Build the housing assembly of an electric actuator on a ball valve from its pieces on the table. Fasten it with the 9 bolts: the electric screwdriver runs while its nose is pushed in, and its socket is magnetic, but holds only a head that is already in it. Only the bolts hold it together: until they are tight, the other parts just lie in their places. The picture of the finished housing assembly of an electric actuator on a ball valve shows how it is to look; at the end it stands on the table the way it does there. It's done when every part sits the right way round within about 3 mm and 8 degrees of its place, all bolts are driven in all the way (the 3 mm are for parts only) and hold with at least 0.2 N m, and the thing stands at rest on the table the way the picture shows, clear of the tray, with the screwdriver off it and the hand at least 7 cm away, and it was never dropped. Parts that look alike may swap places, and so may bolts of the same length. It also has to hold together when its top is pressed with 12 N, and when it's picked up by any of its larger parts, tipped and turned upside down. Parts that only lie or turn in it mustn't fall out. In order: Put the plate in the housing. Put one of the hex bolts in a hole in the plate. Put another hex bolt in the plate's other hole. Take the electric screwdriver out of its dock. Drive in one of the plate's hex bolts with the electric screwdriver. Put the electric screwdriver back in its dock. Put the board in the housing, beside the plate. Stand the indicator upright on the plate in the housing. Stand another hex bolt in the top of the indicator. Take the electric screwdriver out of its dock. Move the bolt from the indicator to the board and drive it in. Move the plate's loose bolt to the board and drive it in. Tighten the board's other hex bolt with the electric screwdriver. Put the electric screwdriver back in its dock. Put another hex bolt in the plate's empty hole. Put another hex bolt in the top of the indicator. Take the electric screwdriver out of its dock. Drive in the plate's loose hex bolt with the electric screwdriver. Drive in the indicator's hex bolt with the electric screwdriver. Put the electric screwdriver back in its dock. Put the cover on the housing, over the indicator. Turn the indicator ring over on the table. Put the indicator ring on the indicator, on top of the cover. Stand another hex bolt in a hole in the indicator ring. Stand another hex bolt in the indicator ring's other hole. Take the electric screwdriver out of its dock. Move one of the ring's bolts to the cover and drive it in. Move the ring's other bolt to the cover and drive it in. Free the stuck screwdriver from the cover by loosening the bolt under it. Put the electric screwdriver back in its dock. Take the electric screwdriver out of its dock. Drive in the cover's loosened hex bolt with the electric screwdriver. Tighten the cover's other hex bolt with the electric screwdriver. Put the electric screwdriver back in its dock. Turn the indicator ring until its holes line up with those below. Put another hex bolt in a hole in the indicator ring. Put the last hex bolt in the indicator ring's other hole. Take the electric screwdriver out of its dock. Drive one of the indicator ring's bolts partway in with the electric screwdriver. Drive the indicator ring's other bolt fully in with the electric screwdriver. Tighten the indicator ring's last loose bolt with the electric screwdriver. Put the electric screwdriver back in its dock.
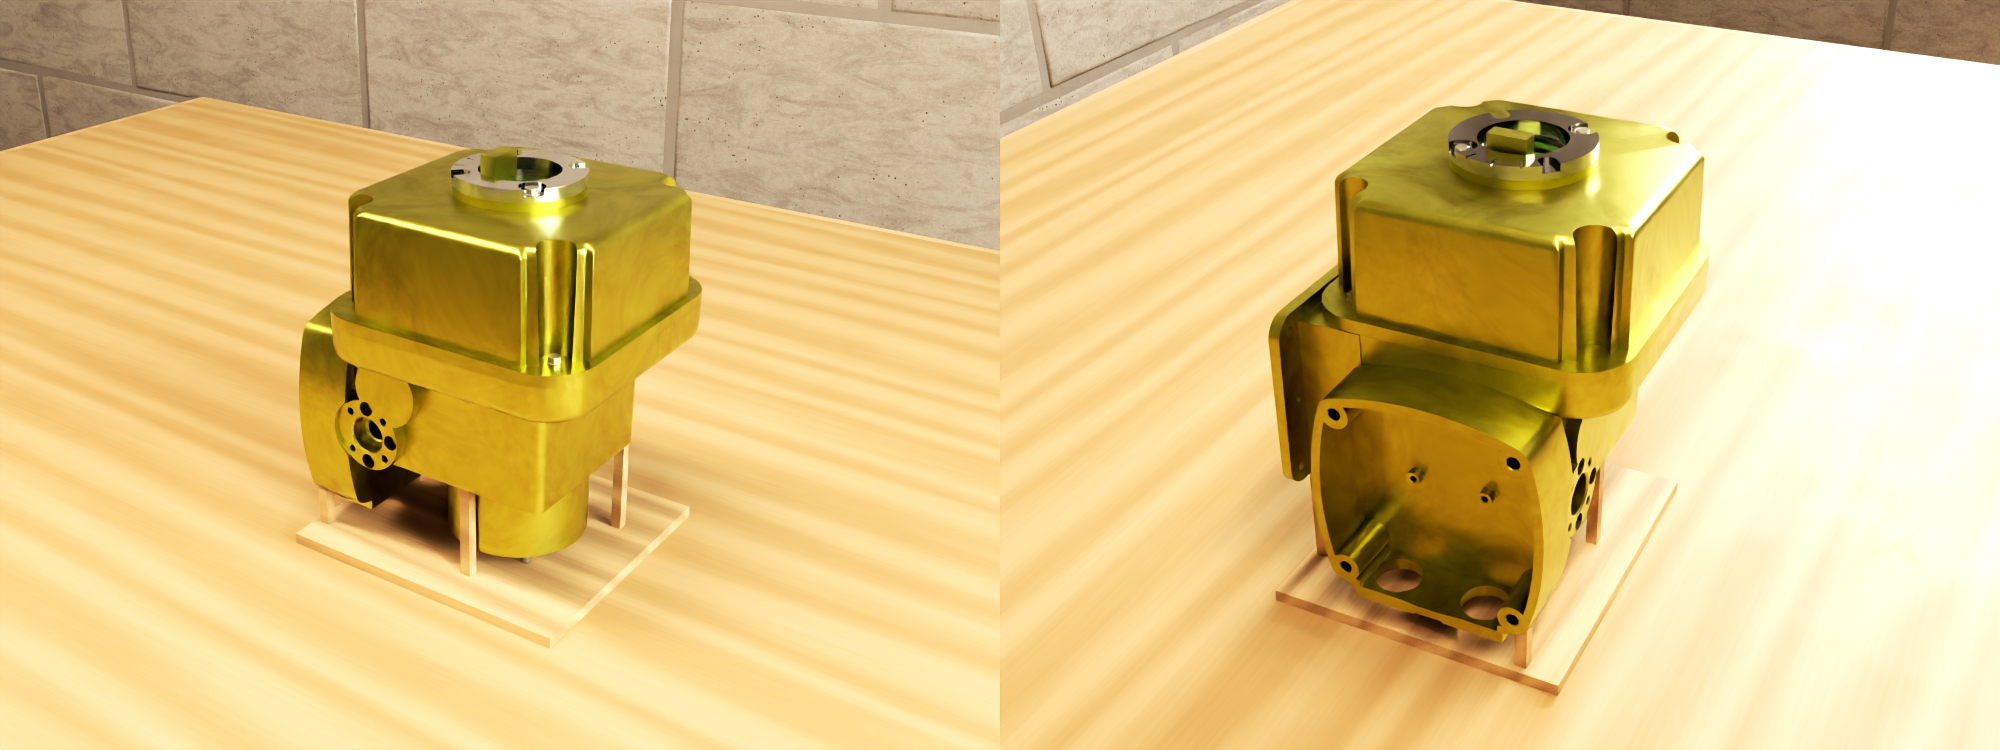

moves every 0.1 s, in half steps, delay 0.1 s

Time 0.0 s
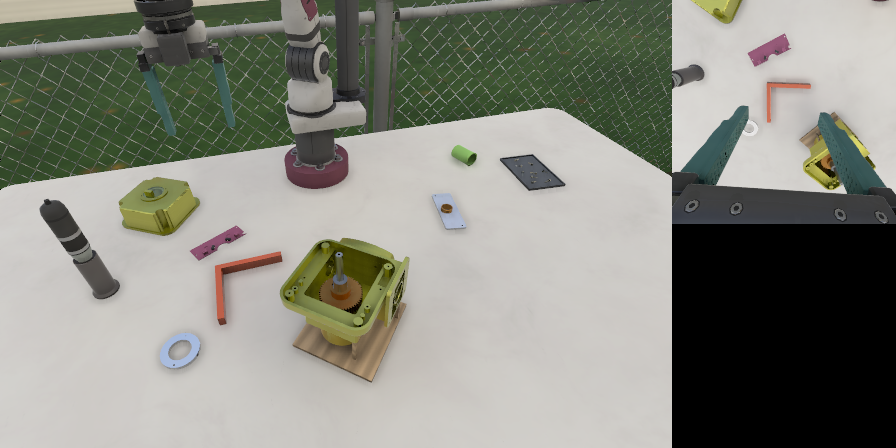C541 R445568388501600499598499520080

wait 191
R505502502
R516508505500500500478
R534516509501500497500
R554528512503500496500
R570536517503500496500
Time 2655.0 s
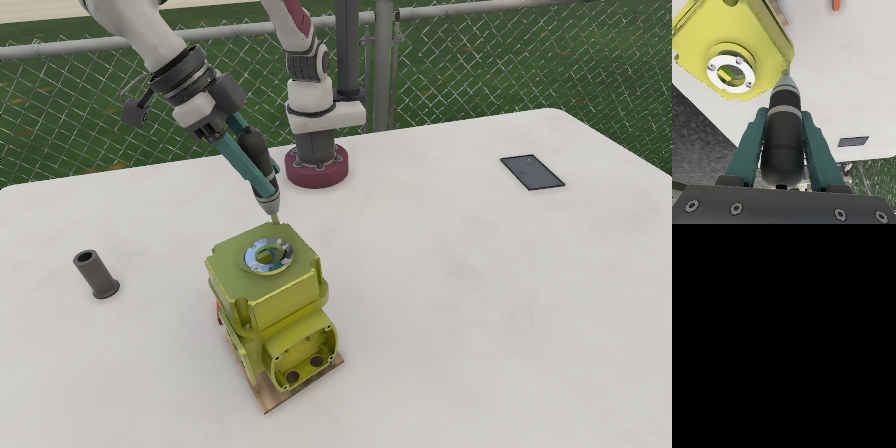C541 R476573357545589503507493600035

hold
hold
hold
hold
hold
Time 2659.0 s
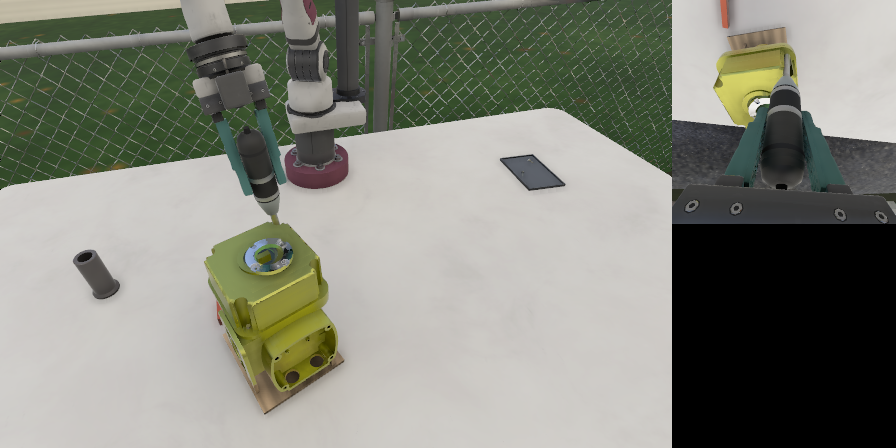C541 R474573354519593469595490530035

R494504497506536503500
R492504498506536503500
R493504499505536502500
R493506499504532503500
hold
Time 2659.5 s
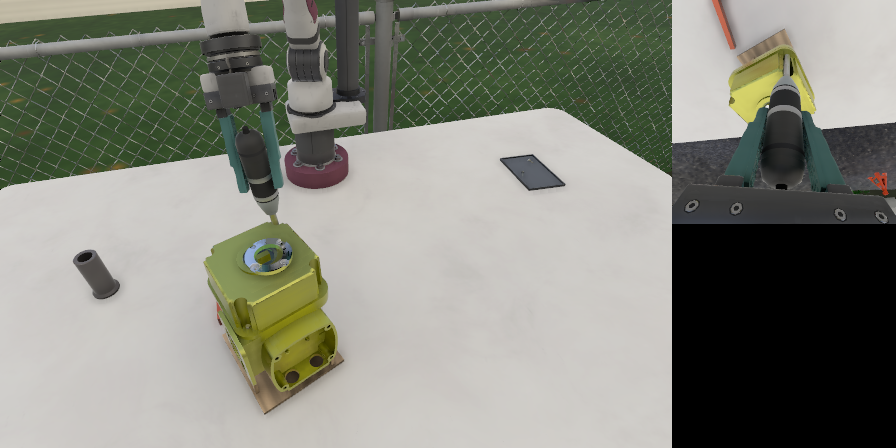C541 R472573354507594467600492498035

R496504497503506501500
hold
hold
R497504499
R497504499500500500490
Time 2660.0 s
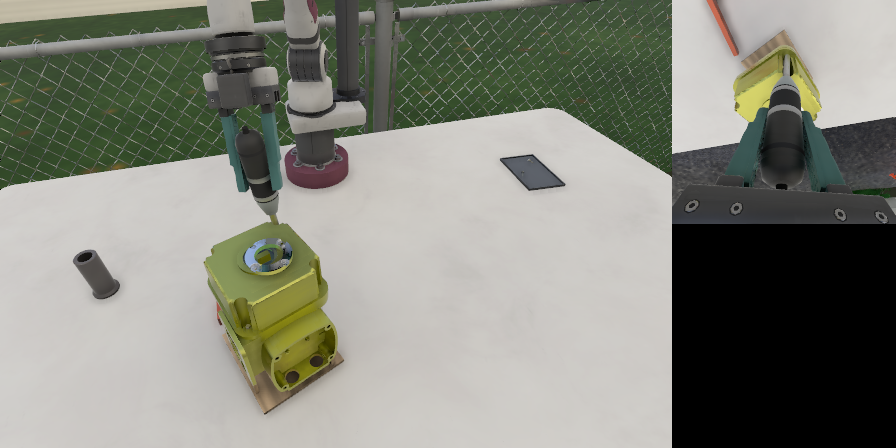C541 R472573354505595468599492493035

R497504499500500500490
R497504499500500500490
hold
hold
hold
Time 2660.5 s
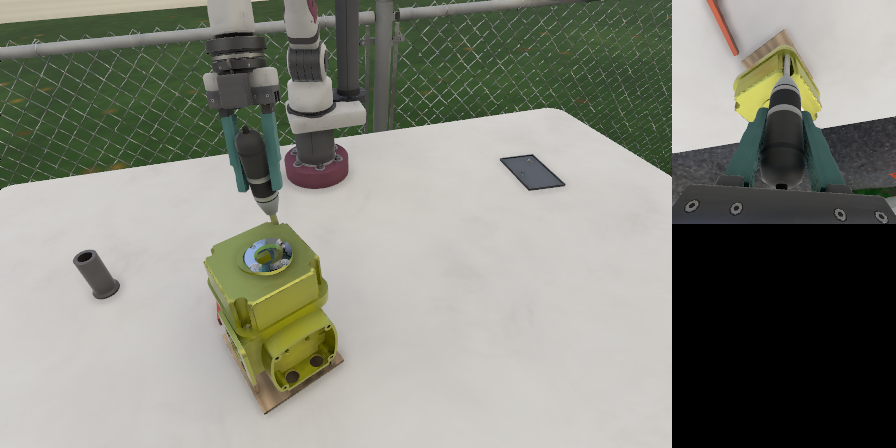C541 R472573354505594468599492493035

R499504498503500501500
hold
hold
hold
hold
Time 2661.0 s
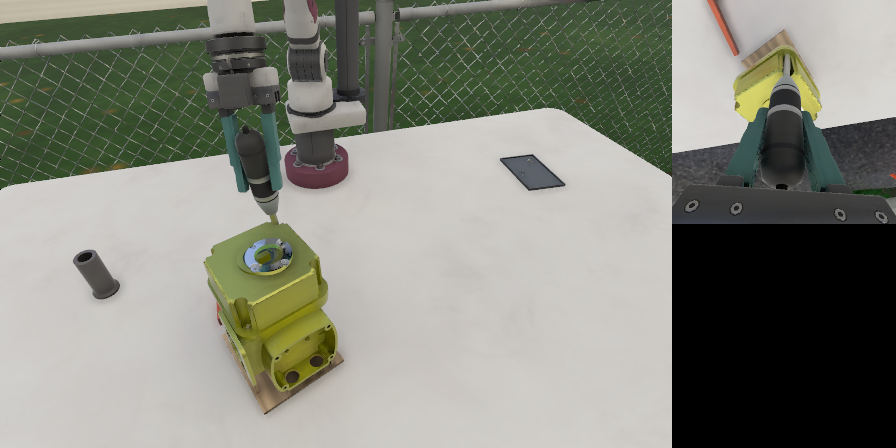C541 R472573354505595468599492493035

hold
hold
hold
hold
hold
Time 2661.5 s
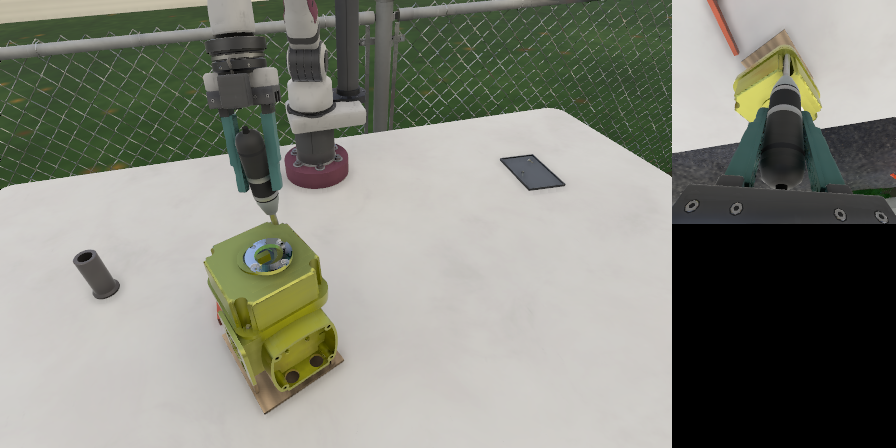C541 R472573354505594468599492493035

hold
R497504499502500499490
R498504501502498499490
R498504501502500499490
R498504501503500501490
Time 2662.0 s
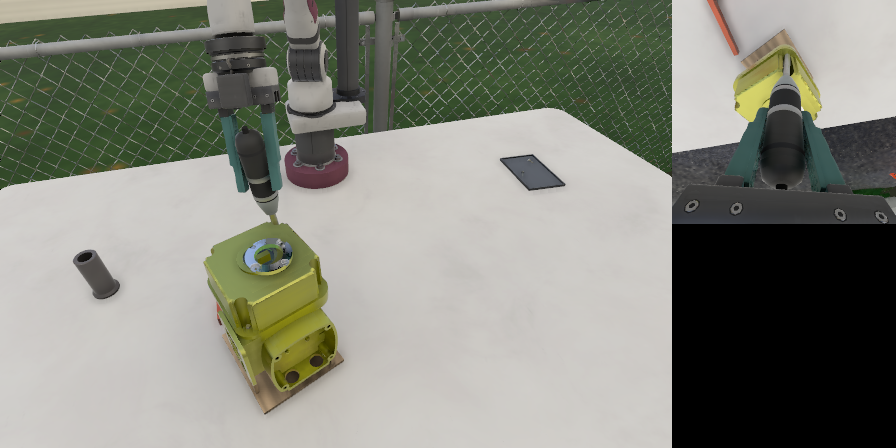C541 R472573354505594468599492493035

R499504498503500501490
R498504501502500499490
R498506501502500499465
R499504498
hold
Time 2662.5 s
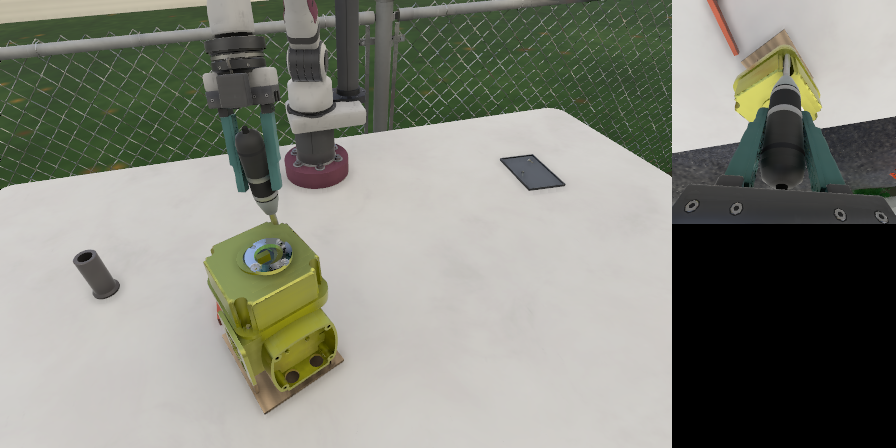C541 R472574354505594468599492493035

hold
hold
hold
hold
hold
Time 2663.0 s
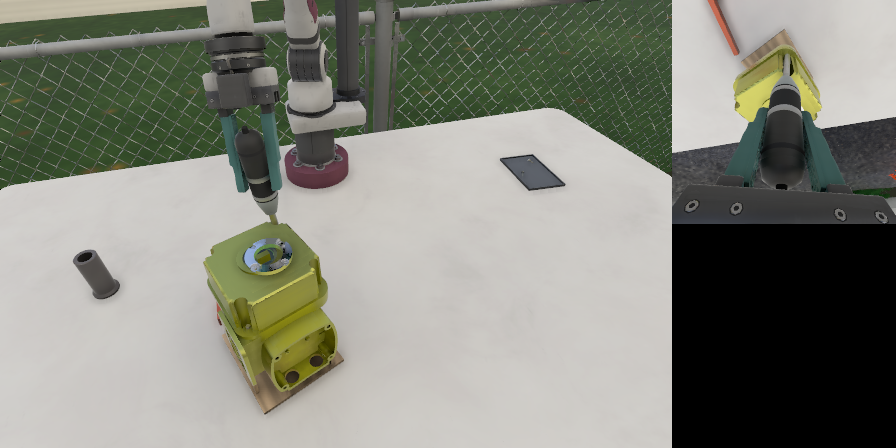C541 R472573354505594468599492493035

R498504501
hold
hold
hold
hold
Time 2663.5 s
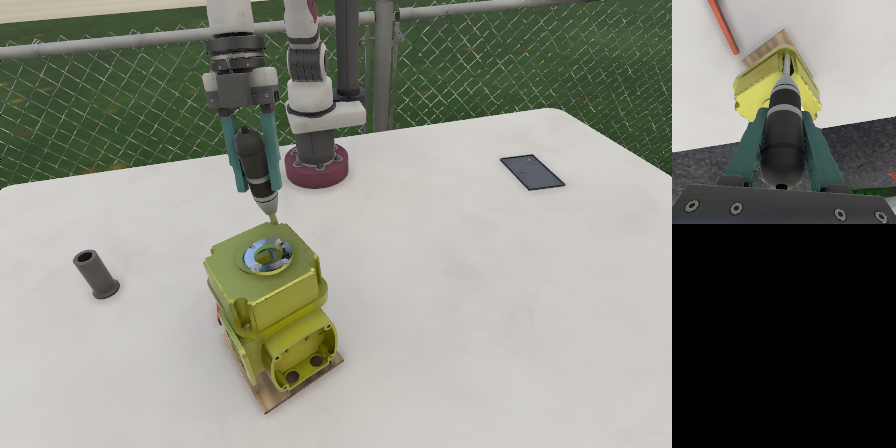C541 R472573354505594467599492493035

hold
R500506500
R500504500
hold
hold
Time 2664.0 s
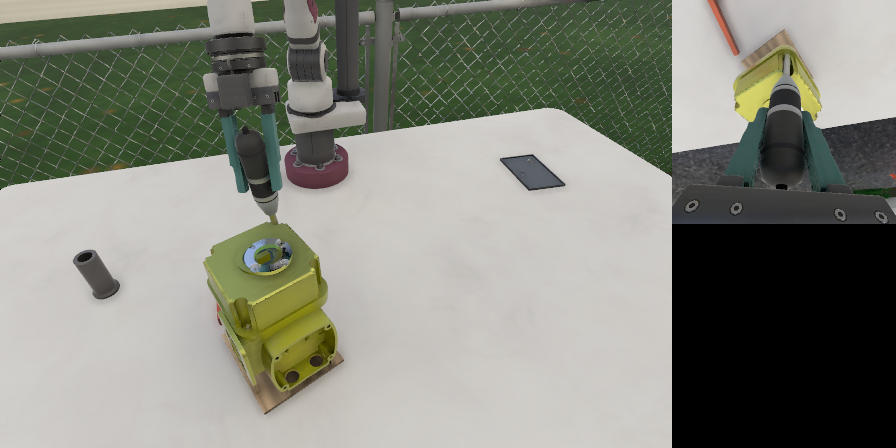C541 R472573354505594468599492493035

hold
hold
hold
R500506500
R500504500
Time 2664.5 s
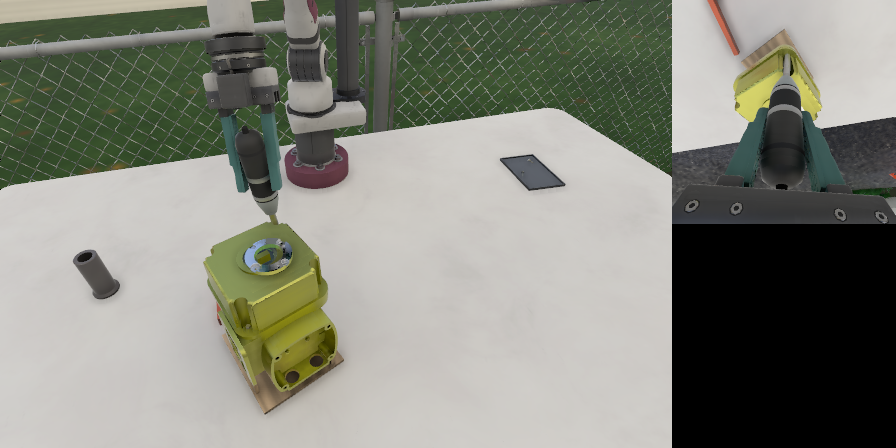C541 R472573354505595468599492493035

hold
hold
hold
hold
hold
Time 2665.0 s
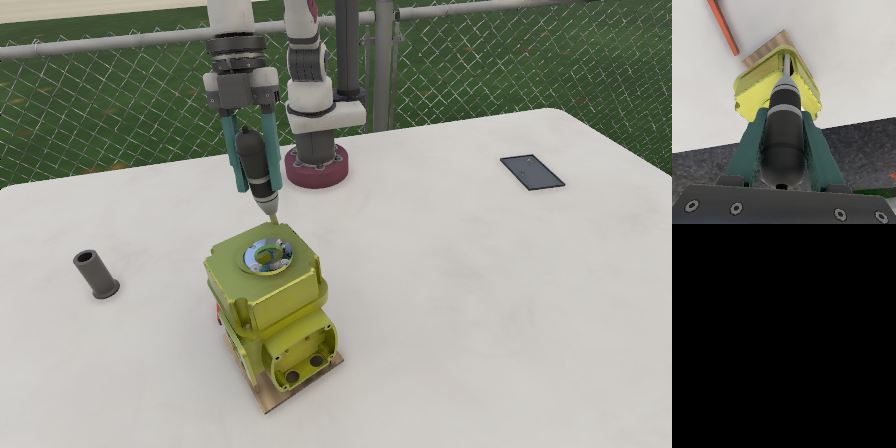C541 R472573354505595468599492493035

R499506498502500499523
hold
R500504500
hold
hold
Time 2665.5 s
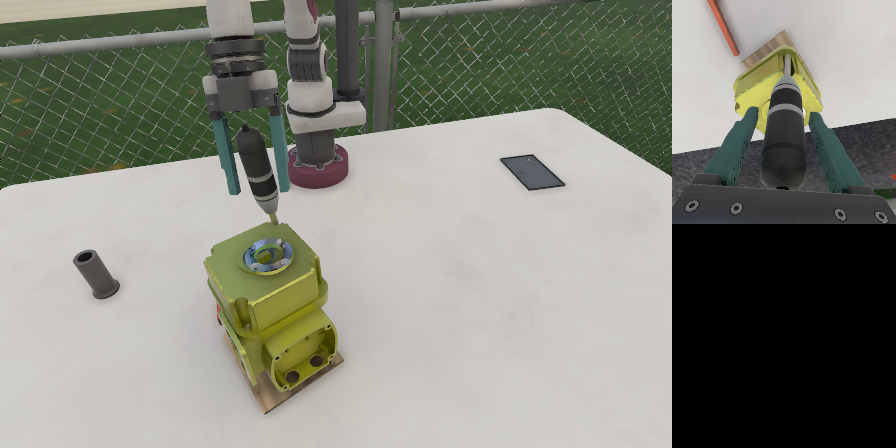C541 R472574354505595468599492493058

hold
hold
hold
hold
hold
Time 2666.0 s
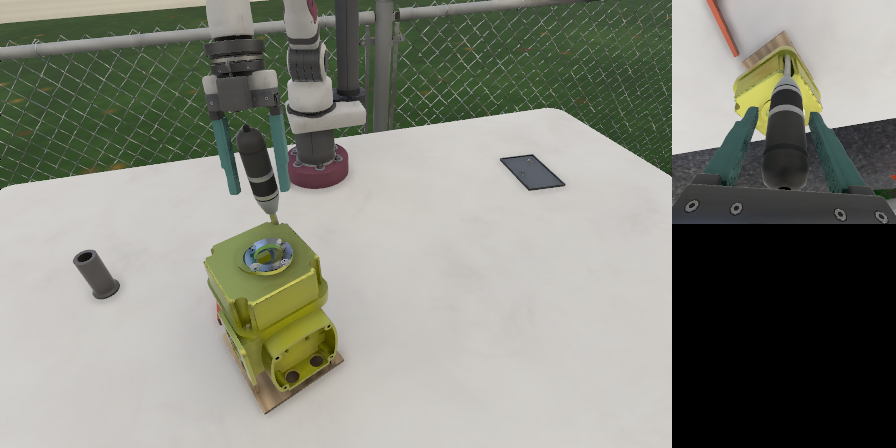C541 R472574354505595469599492493058

hold
hold
hold
hold
hold
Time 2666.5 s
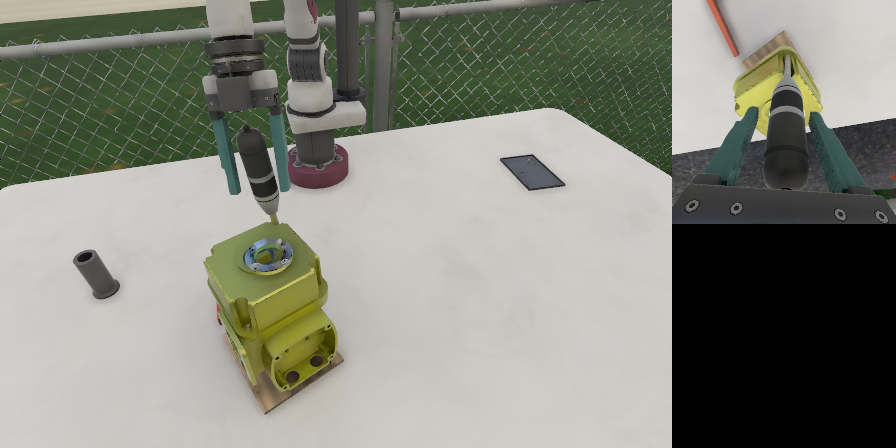C541 R472574354505595469599492493058

hold
hold
hold
R501498506
R501496515
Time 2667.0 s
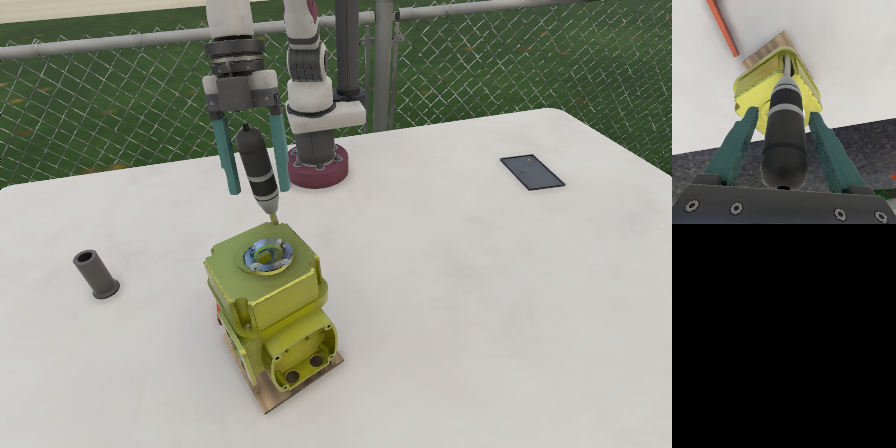C541 R472574354505595469599492493058

R501492527
R502490538
R506492545503502496500
R505500547509508491468
R505512547516518480500
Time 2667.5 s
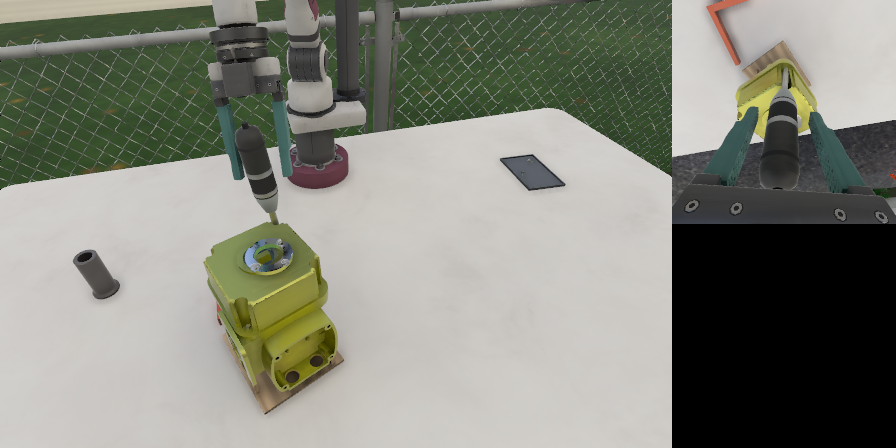C541 R473572363507595469599490491058

R507522546523528467500
R508532544529538457500
R508538541532544451500
R508540536534548450500
R509536534533548448500
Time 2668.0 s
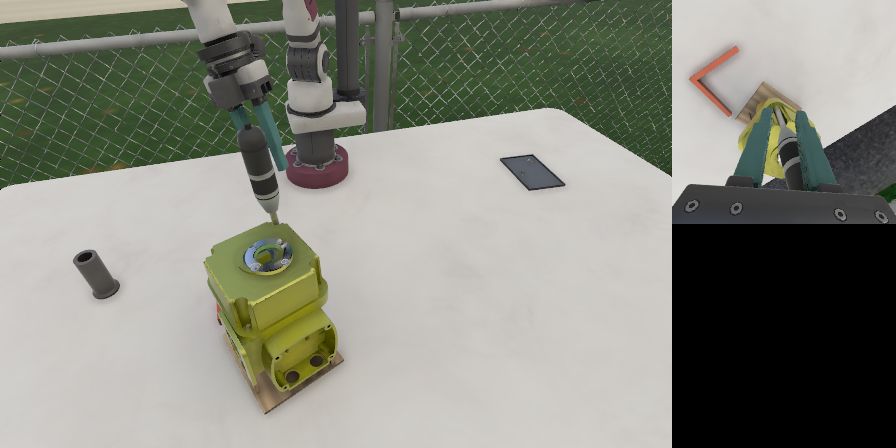C541 R474579374532593485583464457026

R507534530531548447500
R505532527529548448500
R504530520527550449500
R503524514527550449500
R499520507524550448500
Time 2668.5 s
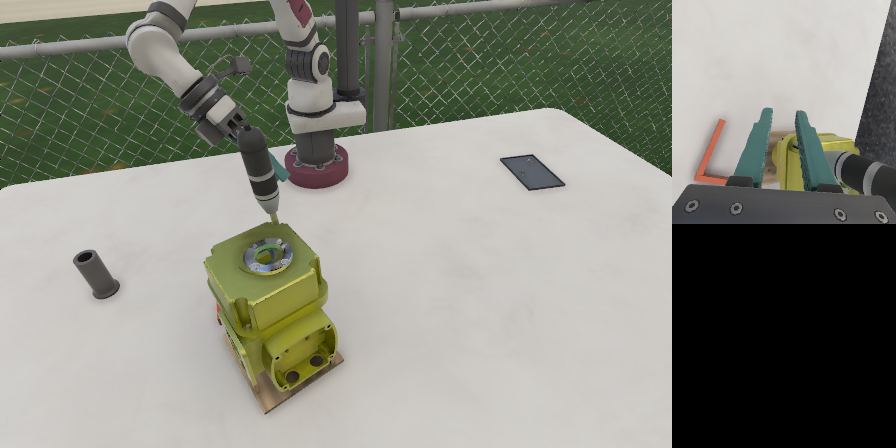C541 R476588380567573485533452419026

R497518499523550449500
R493514492523552449500
R490508482520552448500
R487502471517554448500
R482500458516554450500
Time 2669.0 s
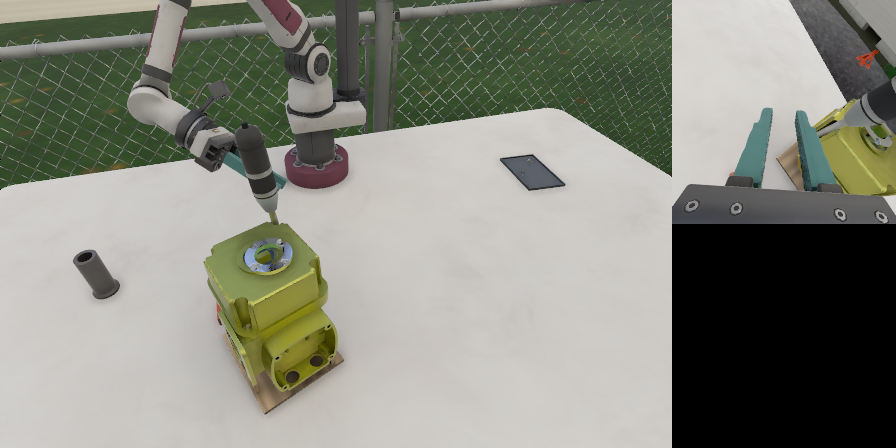C541 R474591378582541461472469409026

R478496446515552451500
R477492440511548458500
R481490440507538467500
R490492448506526477500
R500494466503514489500
